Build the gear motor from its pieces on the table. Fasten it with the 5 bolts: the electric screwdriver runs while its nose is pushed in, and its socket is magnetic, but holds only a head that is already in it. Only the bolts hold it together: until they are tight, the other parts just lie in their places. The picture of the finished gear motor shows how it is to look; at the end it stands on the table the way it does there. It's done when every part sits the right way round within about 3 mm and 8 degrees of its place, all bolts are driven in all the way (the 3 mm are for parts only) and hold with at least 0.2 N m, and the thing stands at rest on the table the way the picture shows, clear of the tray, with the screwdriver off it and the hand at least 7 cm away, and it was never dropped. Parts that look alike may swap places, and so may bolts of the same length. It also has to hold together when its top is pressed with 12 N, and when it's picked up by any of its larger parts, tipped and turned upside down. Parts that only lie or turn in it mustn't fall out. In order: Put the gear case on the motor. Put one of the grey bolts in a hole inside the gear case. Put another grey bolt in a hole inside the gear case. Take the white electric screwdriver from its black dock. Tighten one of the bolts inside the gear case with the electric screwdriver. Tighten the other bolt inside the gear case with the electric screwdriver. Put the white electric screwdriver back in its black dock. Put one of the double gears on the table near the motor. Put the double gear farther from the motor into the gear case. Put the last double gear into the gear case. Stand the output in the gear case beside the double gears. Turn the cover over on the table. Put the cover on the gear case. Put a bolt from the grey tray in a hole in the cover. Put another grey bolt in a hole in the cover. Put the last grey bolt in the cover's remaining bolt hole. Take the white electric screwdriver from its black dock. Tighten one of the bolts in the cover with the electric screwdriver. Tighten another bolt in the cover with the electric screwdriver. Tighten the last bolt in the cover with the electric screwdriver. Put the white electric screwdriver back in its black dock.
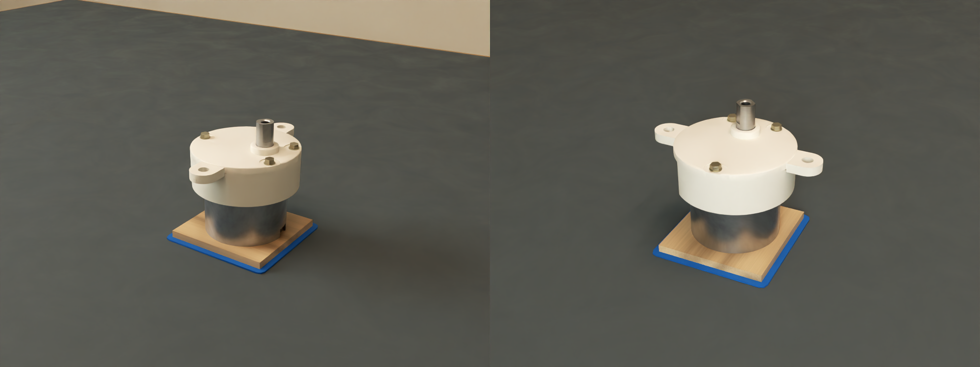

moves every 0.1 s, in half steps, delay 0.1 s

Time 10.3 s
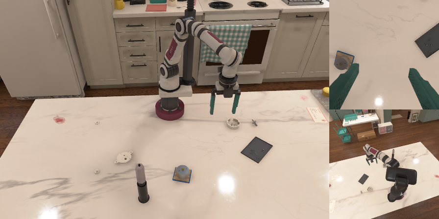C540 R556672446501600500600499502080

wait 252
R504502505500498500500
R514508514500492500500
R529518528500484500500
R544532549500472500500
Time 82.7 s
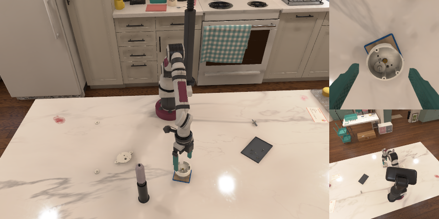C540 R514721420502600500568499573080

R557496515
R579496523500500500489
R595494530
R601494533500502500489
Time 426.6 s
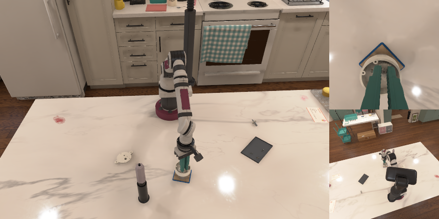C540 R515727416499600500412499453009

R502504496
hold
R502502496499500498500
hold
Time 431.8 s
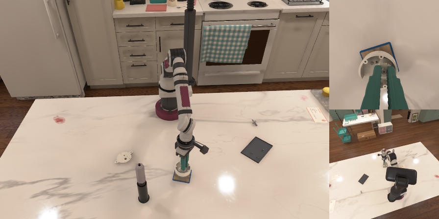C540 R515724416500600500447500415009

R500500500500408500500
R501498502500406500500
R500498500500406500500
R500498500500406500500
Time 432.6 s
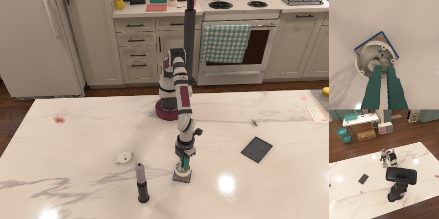C540 R515724416500600499568499427009

R499498498501406502500
R500498500501408502500
R500500500500408500500
R500500500500410500500
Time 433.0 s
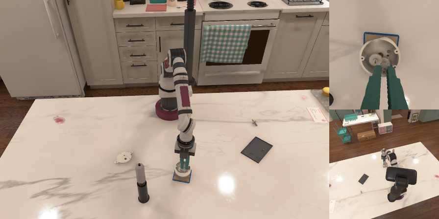C540 R515723416500600499599500484009

R500500500500412500500
R500500500500426500500
R500500500500448500500
R500500500500472500500
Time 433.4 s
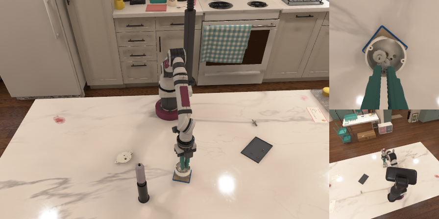C540 R515723416501600499592500539009

R500500500500488500500
hold
hold
hold
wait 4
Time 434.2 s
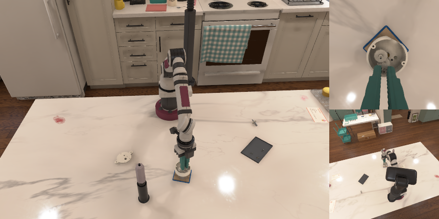C540 R515723416501600499588500547009

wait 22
R498502501500498500500
R498506501
R498506501
R498506501
R500504500
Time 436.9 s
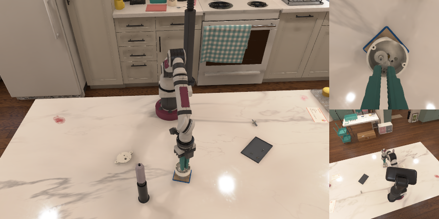C540 R515724416501600499588500548009

R500506500
R500506500
R500508500
R500508500
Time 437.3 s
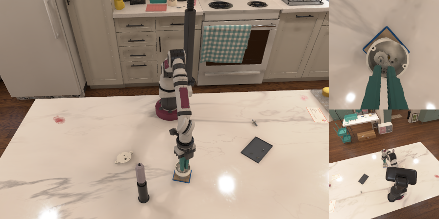C540 R515726416501600499588500548009

hold
hold
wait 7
R500502500
hold
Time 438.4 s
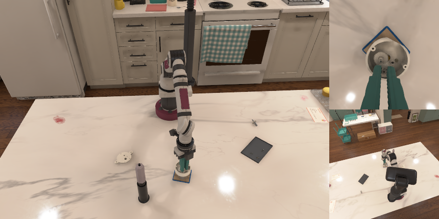C540 R515726416501600499588500548009

R502502499
hold
R500502500
hold
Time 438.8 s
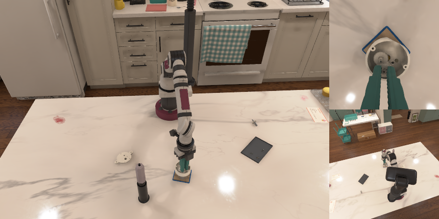C540 R515727416500600500588500548009

R500500500
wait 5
R500502500
R500504500
hold
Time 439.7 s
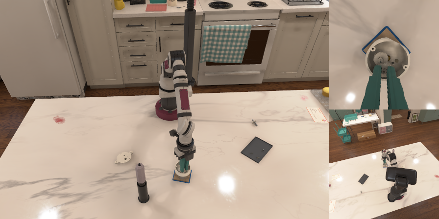C540 R515727416501600499588500548009

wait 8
R500502500
hold
R500502500
hold
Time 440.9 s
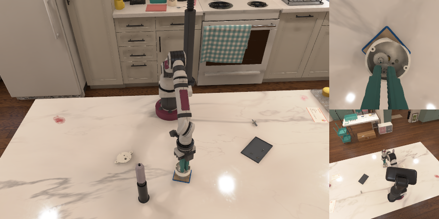C540 R515728416501600499588500548009

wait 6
R500502500
R501504502
hold
hold
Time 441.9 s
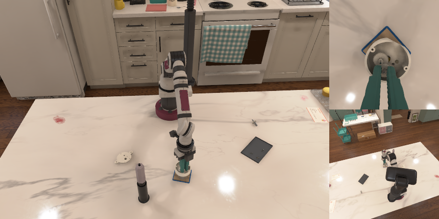C540 R515728416500600499588500548009

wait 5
R500500500500500500515
R500500500500500500503
hold
R500500503
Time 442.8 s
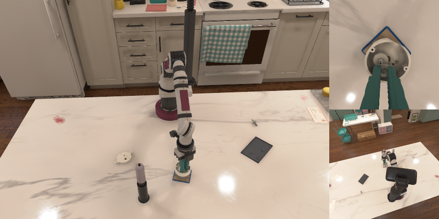C540 R515728416500600499588500548014

R497498505
R495482504
R498464501
R500446500
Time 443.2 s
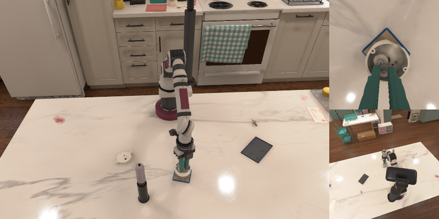C540 R515726417500600499588500548012

R503442500500500500505
R501460502
R500484500
R500498500502500499497
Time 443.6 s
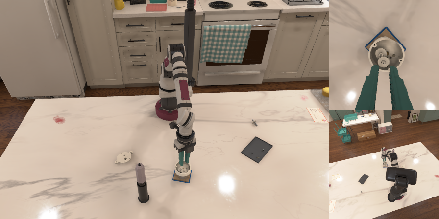C540 R515717417500600499588500548017

hold
R500500500500500500500
hold
hold
hold
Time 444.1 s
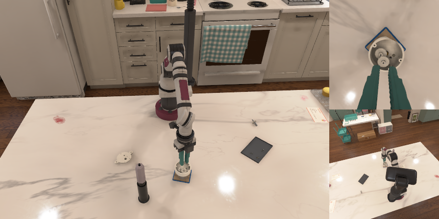C540 R515717417501600499588500548014

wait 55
R504500502500498500500
R514500507500490500500
R530498517500480497505
R552496535499462493500
R572494549498450491500
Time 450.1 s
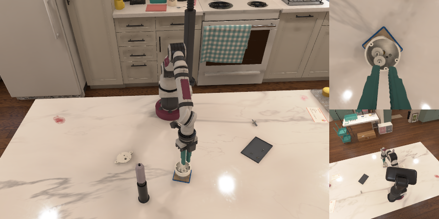C540 R518717418501600499584499554017

R583494559498442491500
R588494565499438490500
R587496563501438489500
R585498562501438489500
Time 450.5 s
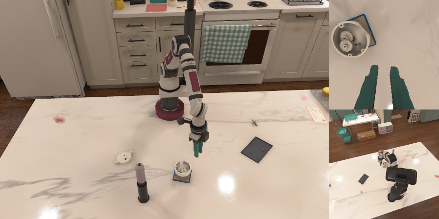C540 R534715430507600499558497582019

R584502560504438489504
R584504560504436489503
R586506559504436489500
R586506559504436489500
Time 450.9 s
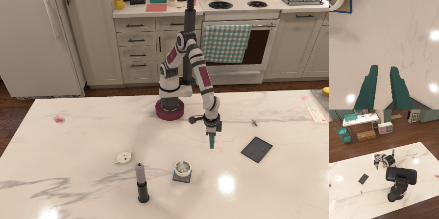C540 R551716442513599504517493598022

R584508563504438489500
R582510564504438489500
R581512566504438489500
R582514564504438489504
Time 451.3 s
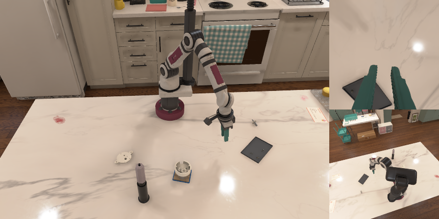C540 R567717455515598512473492596022

R585514564505438488500
R587516563507436489500
R587514560507436489500
R584512560507438489500
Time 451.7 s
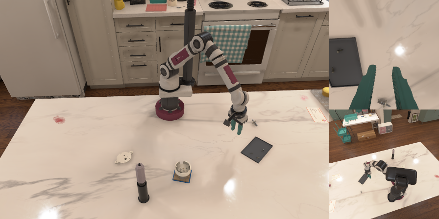C540 R584720468513597522434492575026

R582514561507438489500
R581520563507438489500
R582522564508440491500
R582524564508442491500
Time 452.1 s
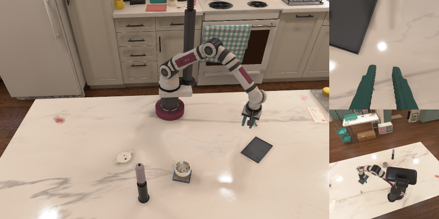C540 R601723480507595530408494539026

R580528561508444491500
R570528556508450491500
R553522542506462492500
R533514527503476495500
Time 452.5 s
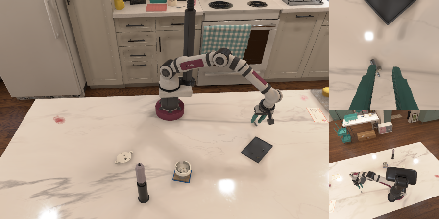C540 R616728492498593536400498500026

R516506513
R507502505500498497500
hold
hold
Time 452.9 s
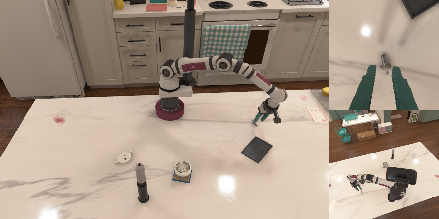C540 R620730496496593537401500489026

hold
hold
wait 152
R498502501497496500500
R500504503493492498500
